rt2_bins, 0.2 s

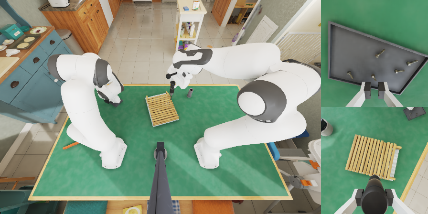R 461 -97 1044, -22 40 -89, 87 50 1, 36. L 472 469 785, 0 0 -100, -31 -95 0, 12. Head 0 60. Camera -93 0 1656, 50 0 -87, 0 -100 0

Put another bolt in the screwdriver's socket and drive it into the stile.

0 129 127 125 128 128 128 171 128 127 123 128 128 128 217 128 128
